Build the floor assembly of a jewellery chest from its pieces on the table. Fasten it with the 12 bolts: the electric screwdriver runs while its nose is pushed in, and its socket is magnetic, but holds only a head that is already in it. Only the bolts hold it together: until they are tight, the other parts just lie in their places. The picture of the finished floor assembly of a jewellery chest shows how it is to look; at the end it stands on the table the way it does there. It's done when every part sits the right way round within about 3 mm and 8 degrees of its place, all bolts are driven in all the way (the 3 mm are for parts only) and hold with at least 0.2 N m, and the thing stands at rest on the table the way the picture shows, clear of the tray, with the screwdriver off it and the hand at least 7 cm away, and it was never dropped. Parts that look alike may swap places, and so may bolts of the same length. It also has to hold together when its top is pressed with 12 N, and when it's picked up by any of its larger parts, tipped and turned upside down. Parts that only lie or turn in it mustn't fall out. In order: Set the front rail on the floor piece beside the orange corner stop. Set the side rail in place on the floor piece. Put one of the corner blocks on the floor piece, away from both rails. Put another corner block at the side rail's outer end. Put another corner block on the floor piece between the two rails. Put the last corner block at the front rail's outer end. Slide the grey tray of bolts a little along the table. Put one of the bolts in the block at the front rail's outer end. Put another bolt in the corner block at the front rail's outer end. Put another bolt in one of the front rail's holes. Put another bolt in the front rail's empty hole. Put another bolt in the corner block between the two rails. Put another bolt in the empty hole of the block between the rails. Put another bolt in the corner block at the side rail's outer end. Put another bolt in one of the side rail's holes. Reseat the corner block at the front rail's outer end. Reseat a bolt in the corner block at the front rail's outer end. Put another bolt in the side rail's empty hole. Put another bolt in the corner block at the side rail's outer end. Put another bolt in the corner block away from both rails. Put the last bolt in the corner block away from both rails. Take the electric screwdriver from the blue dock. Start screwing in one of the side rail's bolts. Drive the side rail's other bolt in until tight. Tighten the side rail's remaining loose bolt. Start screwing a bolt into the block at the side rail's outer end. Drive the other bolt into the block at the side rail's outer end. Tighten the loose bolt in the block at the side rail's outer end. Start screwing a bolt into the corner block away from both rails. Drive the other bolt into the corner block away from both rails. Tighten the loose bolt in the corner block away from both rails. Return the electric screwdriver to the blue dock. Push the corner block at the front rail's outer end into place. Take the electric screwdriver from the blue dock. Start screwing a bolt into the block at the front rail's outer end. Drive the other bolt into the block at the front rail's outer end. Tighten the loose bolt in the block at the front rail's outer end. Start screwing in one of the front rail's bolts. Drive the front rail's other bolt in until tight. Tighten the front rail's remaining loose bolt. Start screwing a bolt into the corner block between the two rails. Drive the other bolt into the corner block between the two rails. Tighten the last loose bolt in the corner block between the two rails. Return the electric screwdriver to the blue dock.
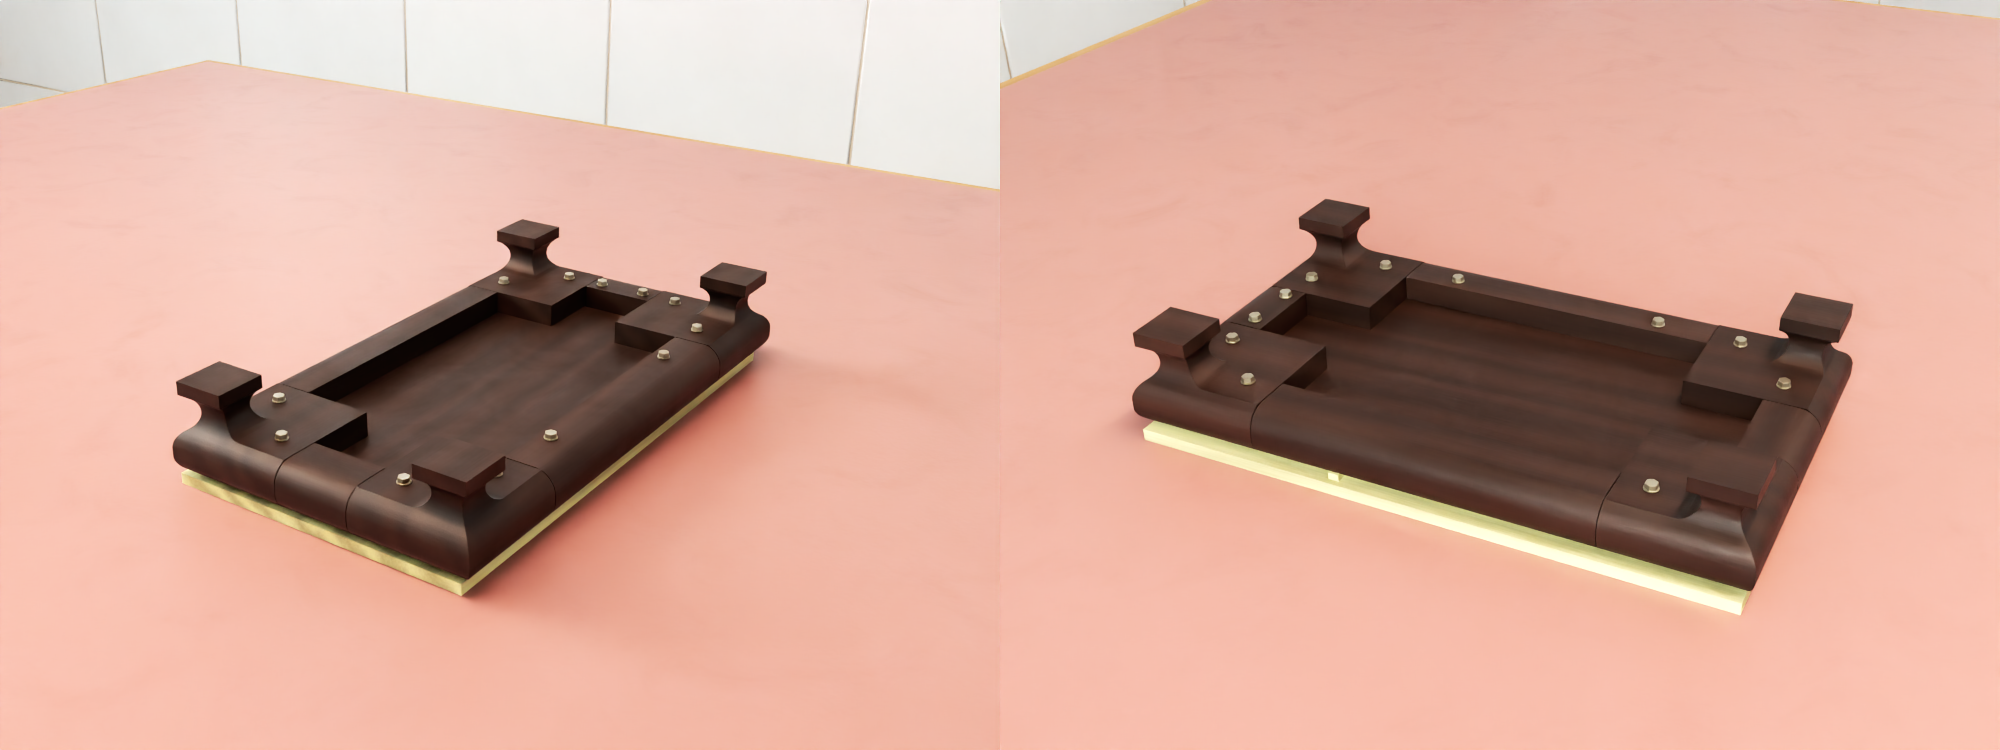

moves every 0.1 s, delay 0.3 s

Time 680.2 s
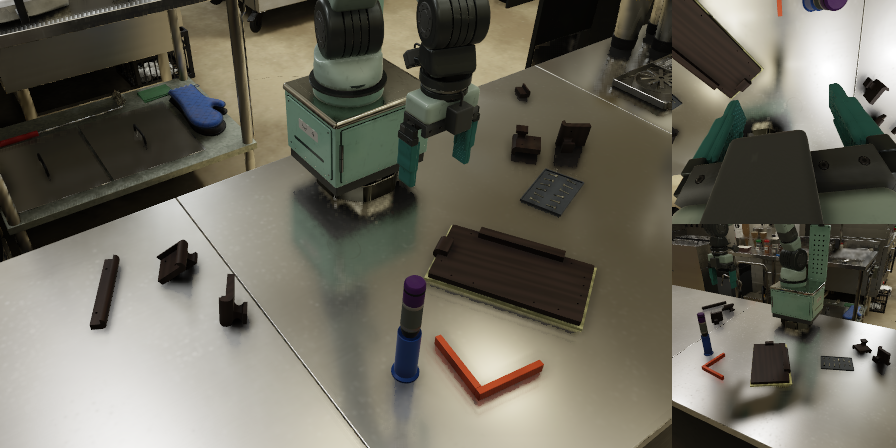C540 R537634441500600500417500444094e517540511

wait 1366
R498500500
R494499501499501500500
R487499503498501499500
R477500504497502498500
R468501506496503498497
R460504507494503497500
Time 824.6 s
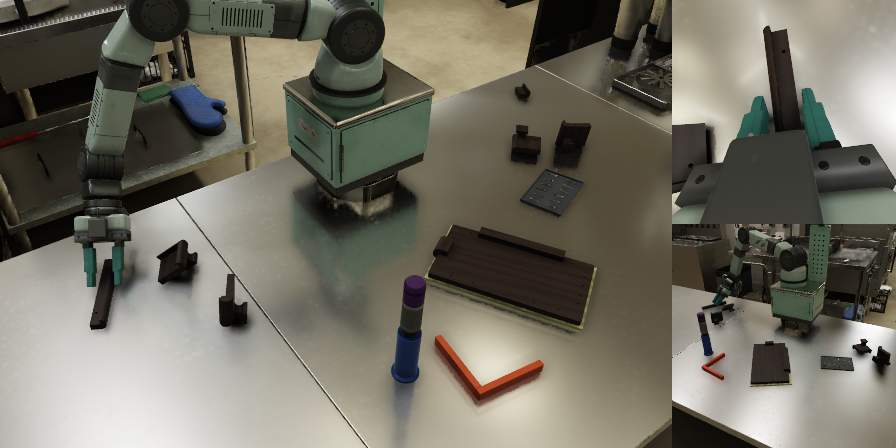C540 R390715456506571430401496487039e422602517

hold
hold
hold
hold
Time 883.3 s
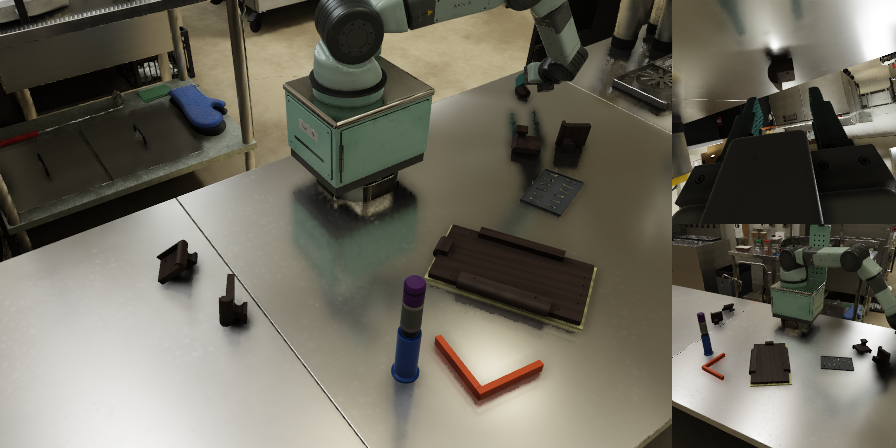C540 R633709648489564576401496489055e593610574

R498510509
R499507507
R500504504
R500503502
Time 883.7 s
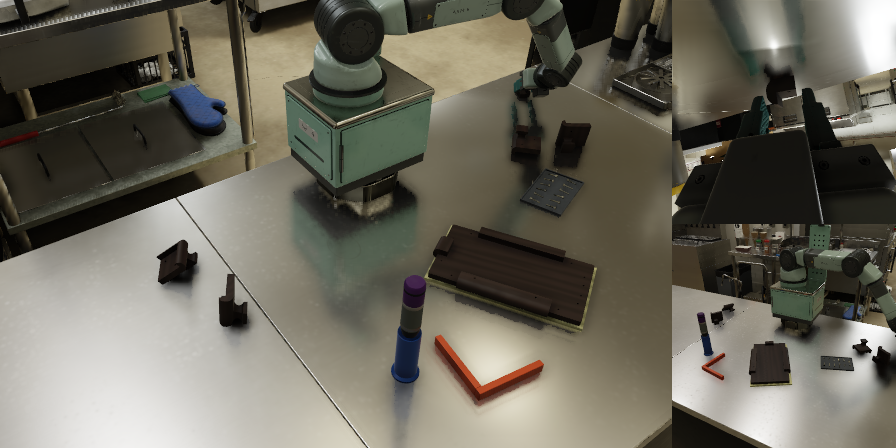C540 R632714652489564576401496489039e593616576

R500501501
R500500500500499500503
R500500500500500500461
R500500500500500500500
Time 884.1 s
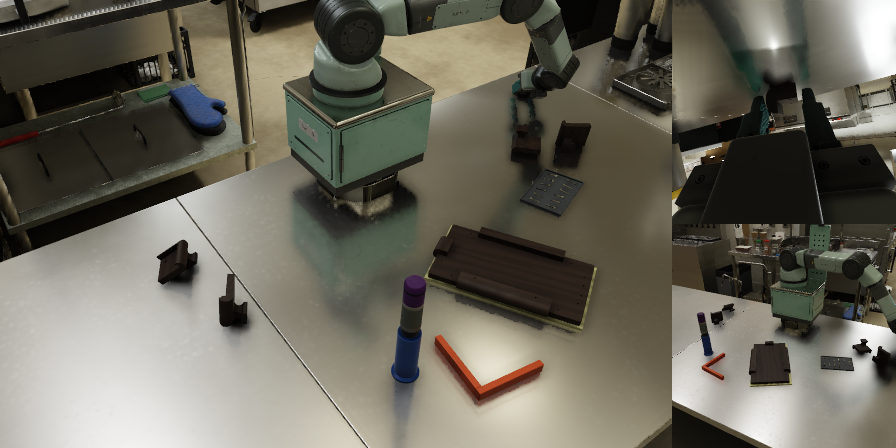C540 R632715653489564576401496489039e593618577

hold
hold
hold
hold
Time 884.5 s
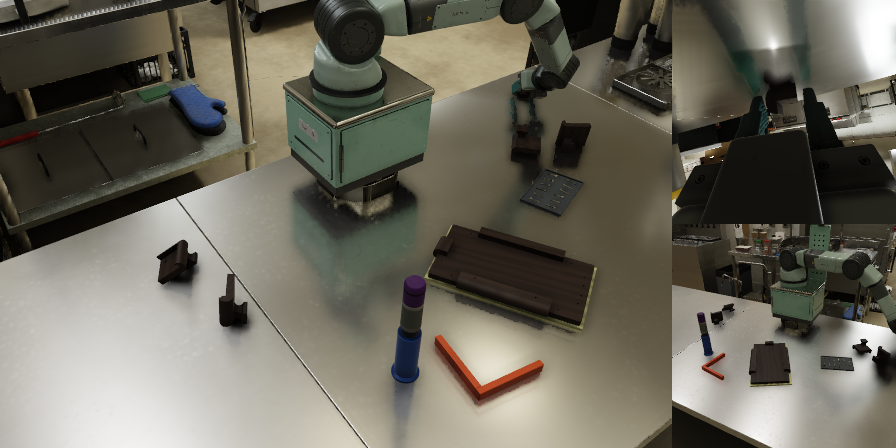C540 R632715653489564576401496489028e593618577

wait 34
Re503502492
R499500500e506505482
Re506507478
Re506509479
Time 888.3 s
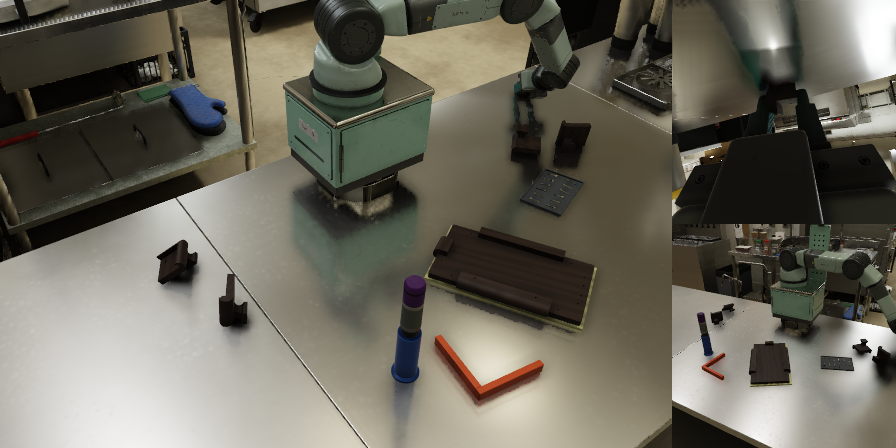C540 R632715653489564576401496489027e593618576

Re505510480
Re504511481
Re503512482
Re502512484
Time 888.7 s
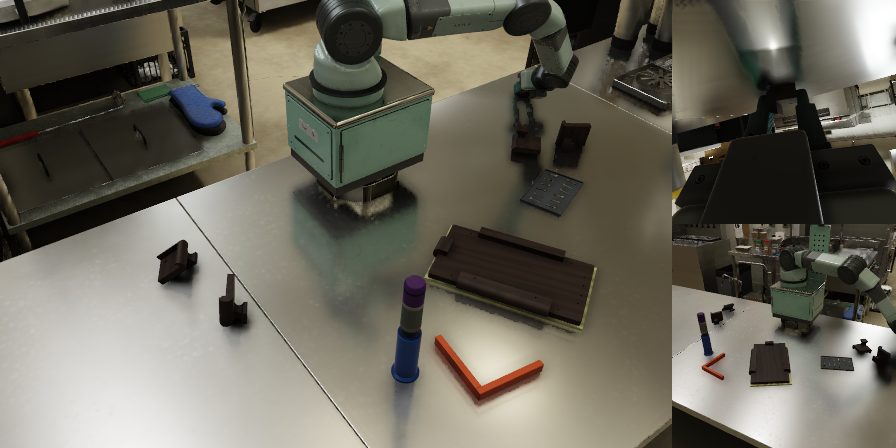C540 R632715653489565576401496489027e596622567

Re502513485
Re501514485
Re501514486
Re500514487
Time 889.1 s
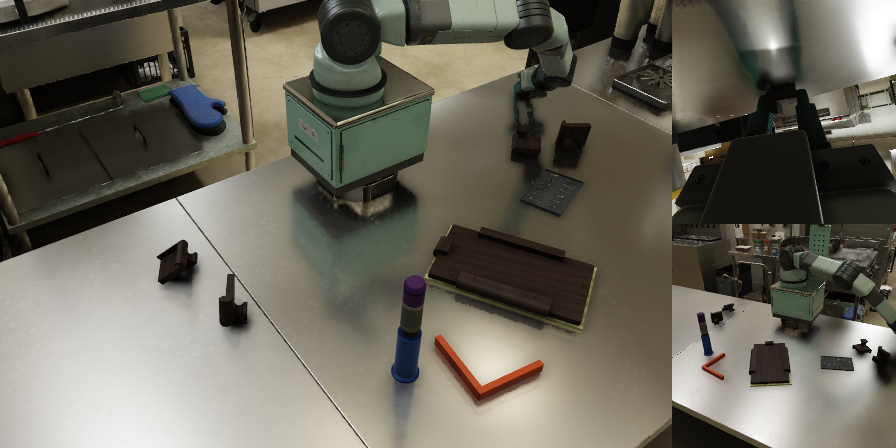C540 R632715653489565576401496489027e597627560

Re499515488
R500500500e499515489
R500498500
R500494500
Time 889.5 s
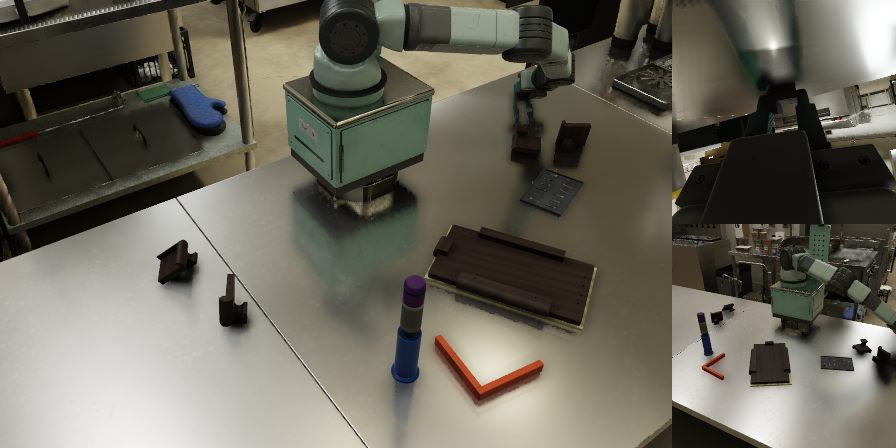C540 R632715653489564576401496489027e597633554

R498489496497500500500
R494485491493500499500
R489484484488500499500
R483486476483500499500e498443507
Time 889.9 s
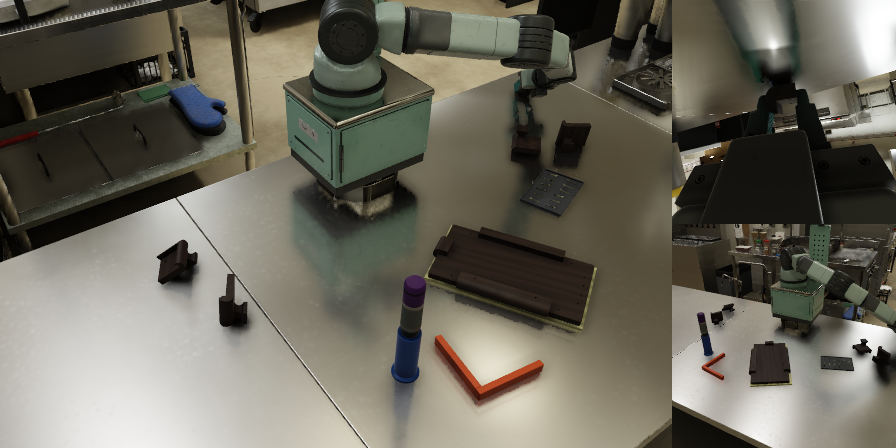C540 R632712652489567574401496489027e597632552

R479490470478500499500
R478493466475500498500
R476495464473500498500
R476498465473500498500
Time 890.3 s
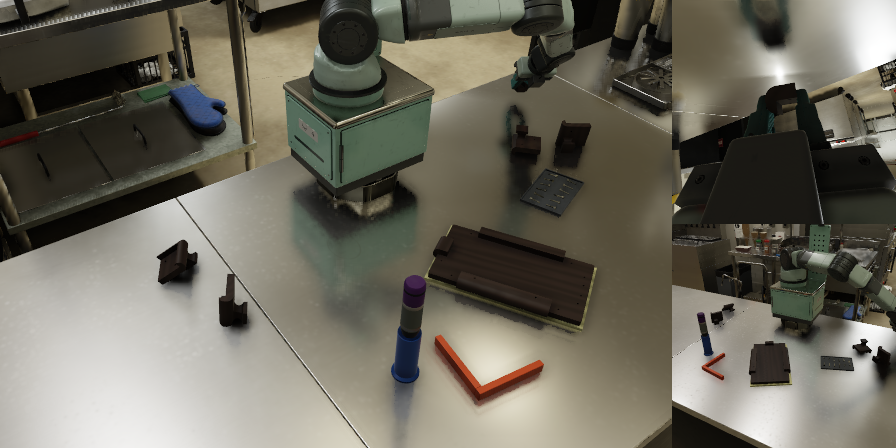C540 R624706641491584553401496491027e596608555

R476499465473500498500e474462546
R476499465473500498500
R475500464472500498500
R476501464472500497500
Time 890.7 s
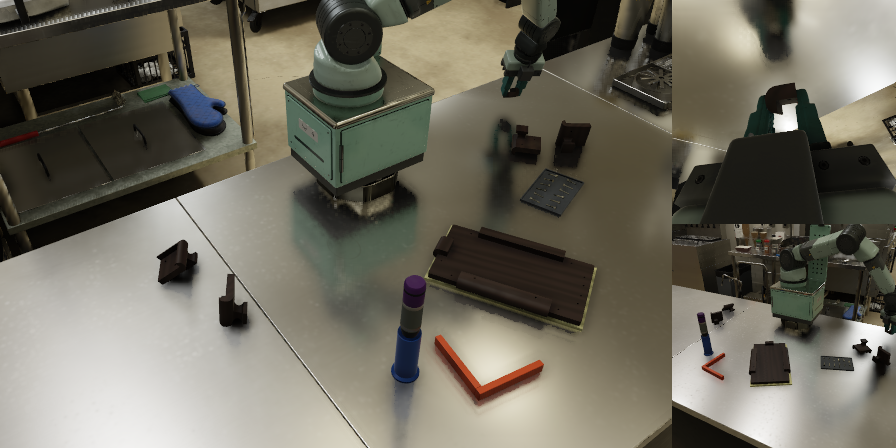C540 R615705627495597522400496492027e586586572

R476503463472499497500
R476504463473499498500e476503540
R476505464473500498500
R476507465473499498500
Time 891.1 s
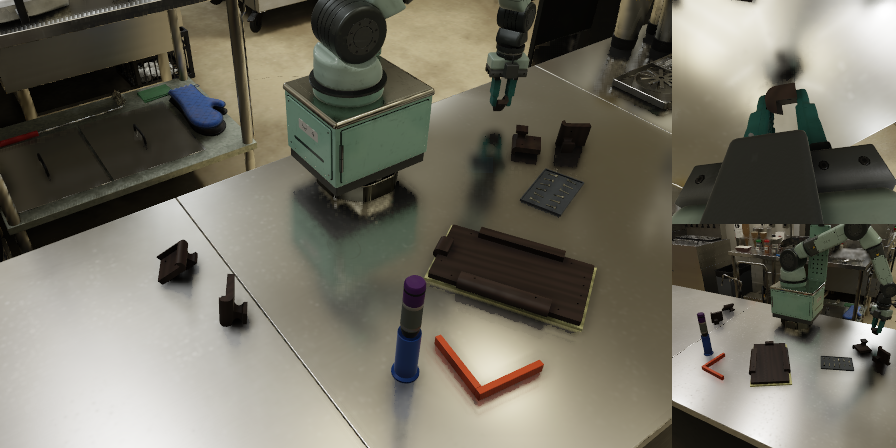C540 R605706611499598482400498494027e573579592

R478509469476499498500
R482510474481499498500
R488509483487499499500e494518517
R493506491492500499500
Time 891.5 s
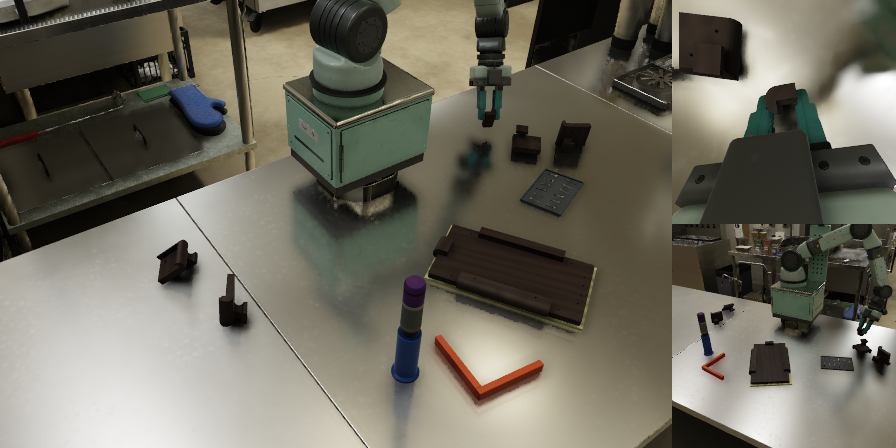C540 R594709594503583444400500494027e564585607

R497504496496500500500e502507502
R499501499
hold
hold
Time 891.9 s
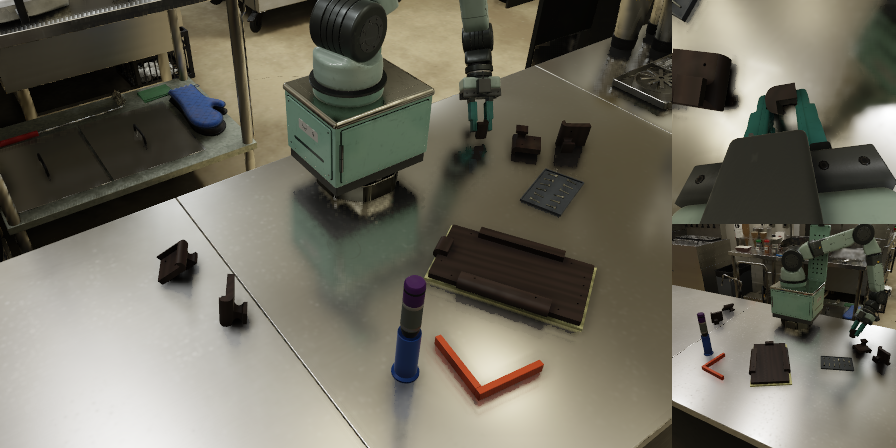C540 R592712591505577436400500493027e563591612

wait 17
R500502500
R500504500
R500505500
R500505501
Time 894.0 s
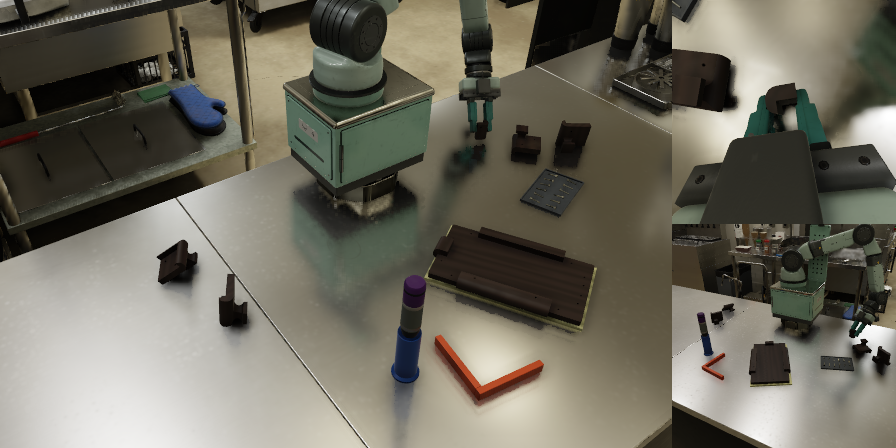C540 R592712591504577436400500493027e563591612

R500505501
R500504500
R500503500
hold
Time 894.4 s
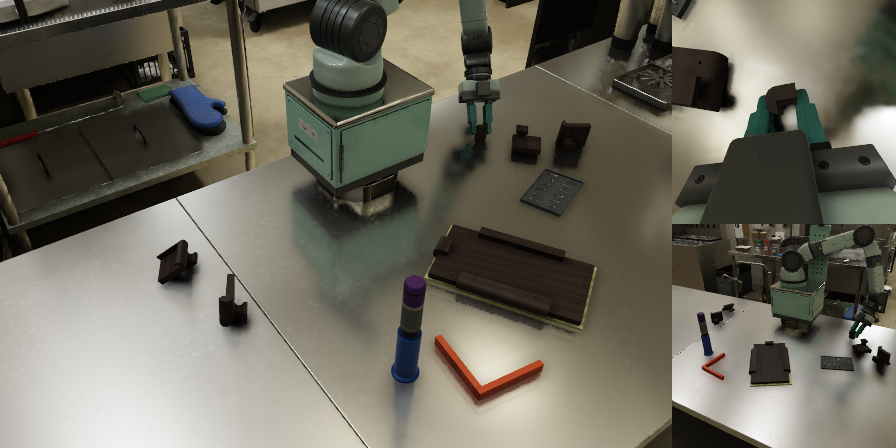C540 R592714591504577436400500493027e563593612

R500501500501500500500
hold
hold
hold
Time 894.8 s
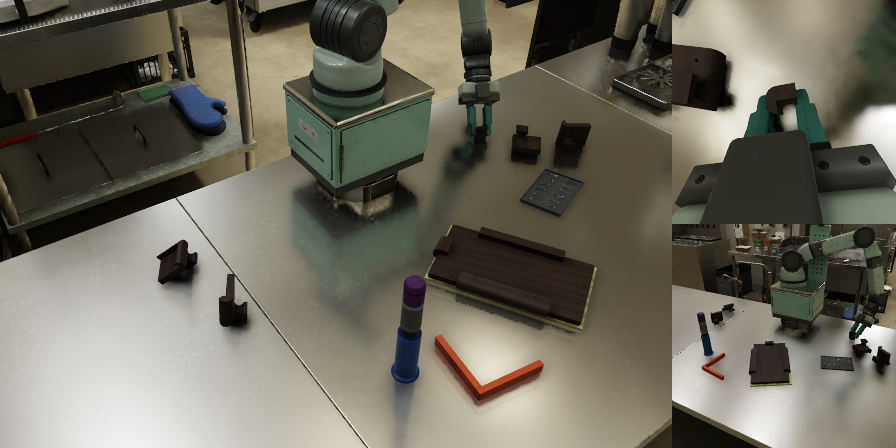C540 R592715591504577436400500493027e563594612

hold
R500501500500500500515
R500501500500500500513
hold
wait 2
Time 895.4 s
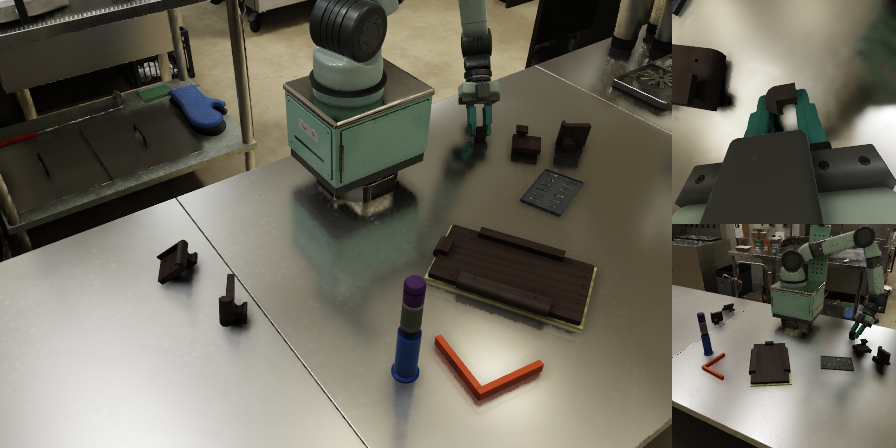C540 R592715591504577436400500493041e564594612

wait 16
R500498501501500500500
R500496501503500500500
R500494501508500500500
R500493501513500501500e499476488
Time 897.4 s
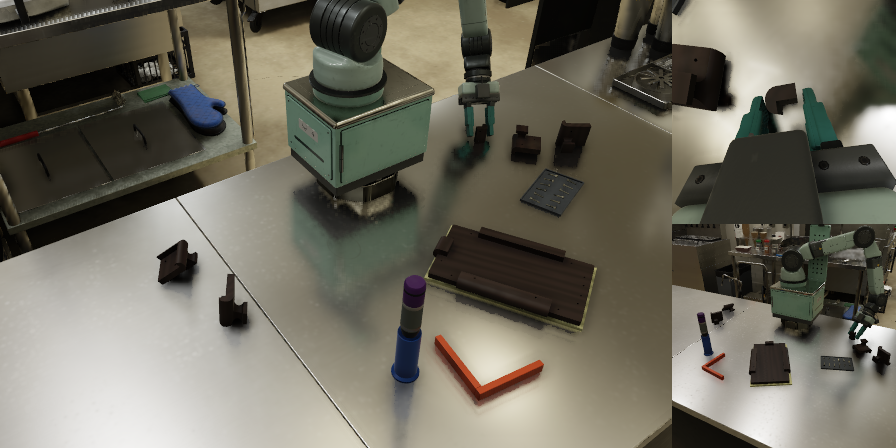C540 R592714591504578437400500493040e564593612

R500493499518500502500
R500494497523500501504
R501495495526500501500
R500495496527500502500
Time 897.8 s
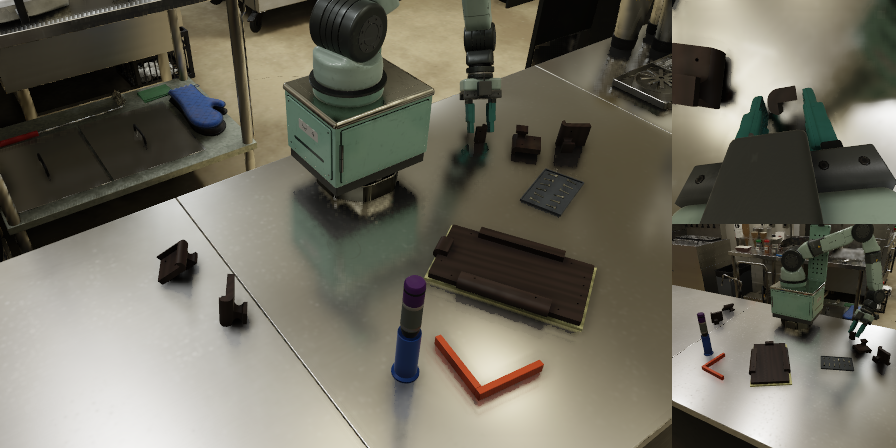C540 R592712591503588452400500493040e564584606

R500496495527500502500
R500497495527500502500
R500498495526500502500
R501498495525500501500
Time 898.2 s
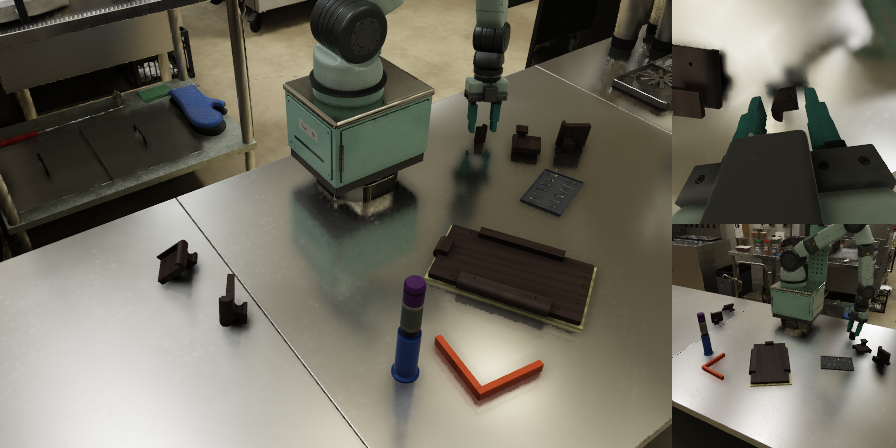C540 R592710589500600495400500493044e574573583

R500498496525500502500
R500498496525500502503
R500499496525501502500
R500500496525501502500
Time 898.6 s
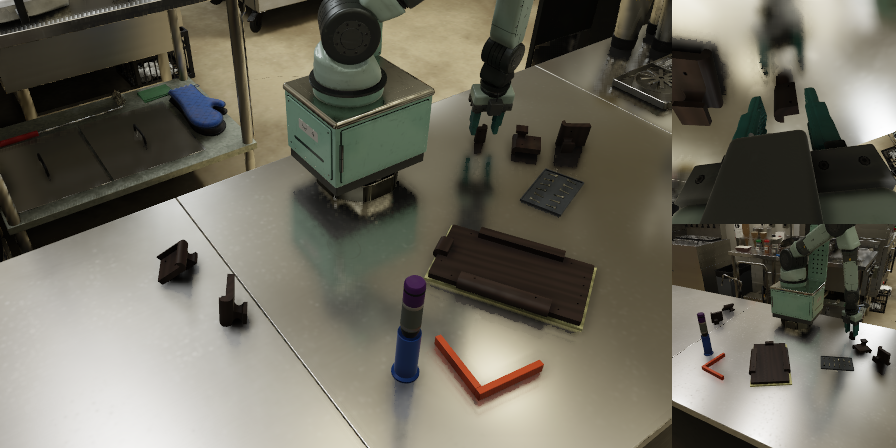C540 R592709587498596527400500493044e584575546

R501500496525500501497
R501500496523500501500
R501501496520500501500
R500501497514500501500
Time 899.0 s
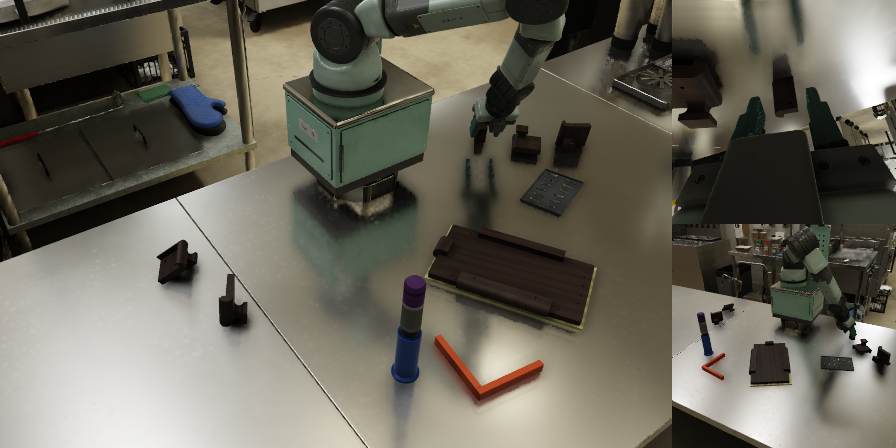C540 R592709585496580560400500493044e581598500

R500501499508500500500
R500501499
hold
hold
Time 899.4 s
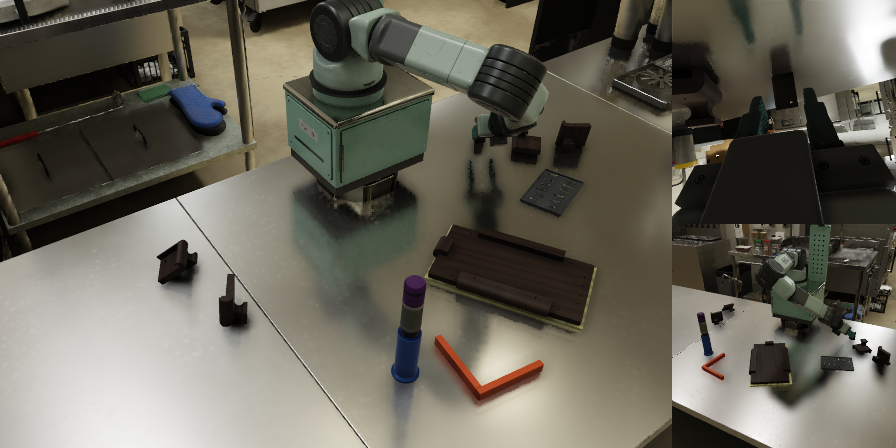C540 R592709584495565576400500493042e568622479

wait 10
R500501501
R500502503
R500504505500500500503
R500507507
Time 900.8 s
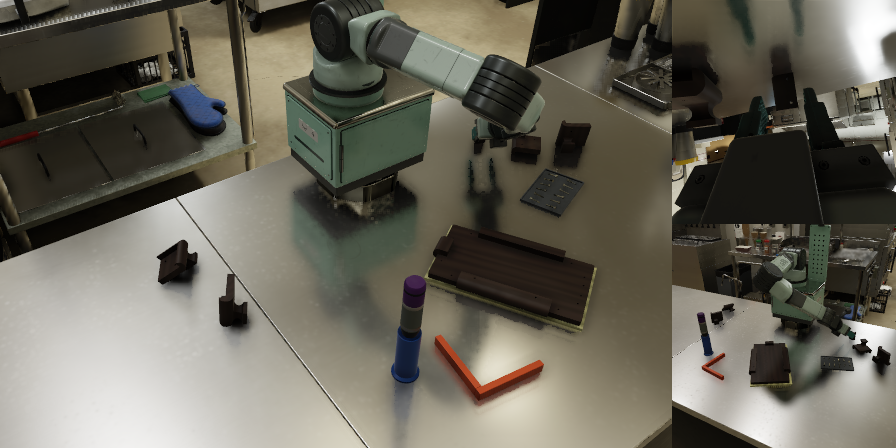C540 R592709584495565576400500493042e568623479

R500508508500500500493
R500508508
R500507506500500500492
R500504504
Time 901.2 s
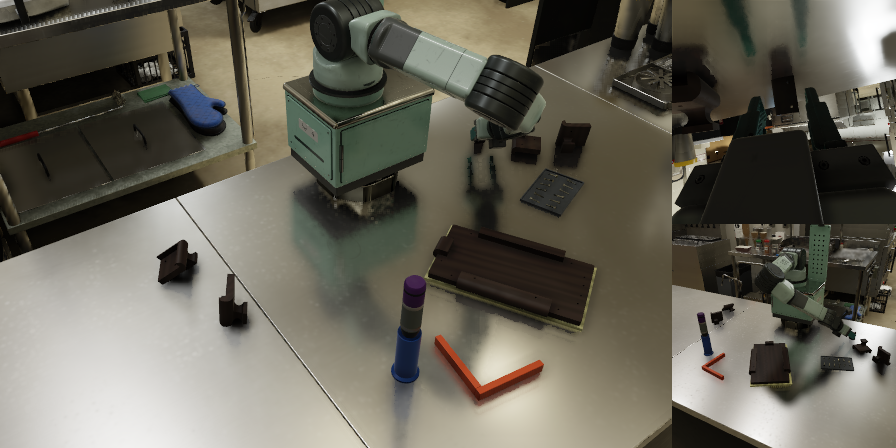C540 R592711586495565576400500493045e570625482

R500502502
hold
hold
R500500500500500500463
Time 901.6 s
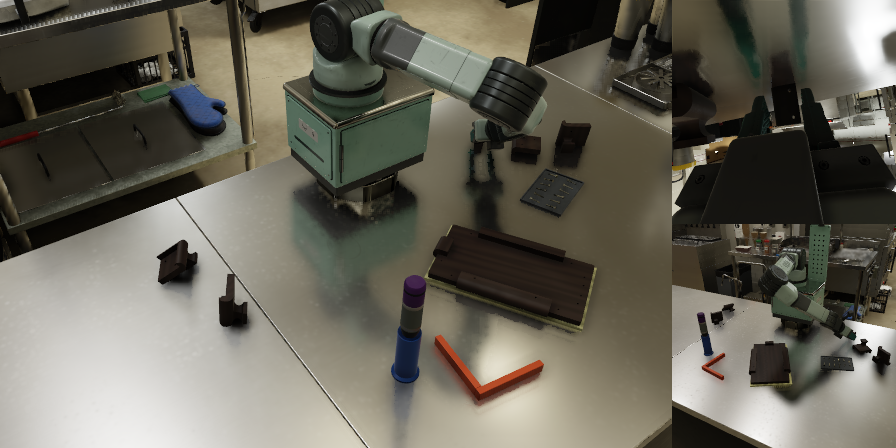C540 R592714589495565576400500493037e572626483

hold
hold
hold
hold
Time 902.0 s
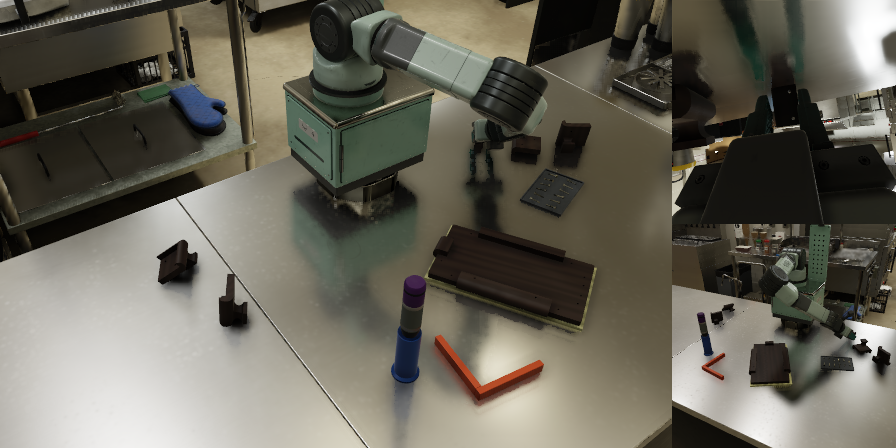C540 R592714589495565576400500493027e572626483

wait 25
R500499500
R500496499
R502491498499501500500
R506485494497501500500
R512481488494502500500
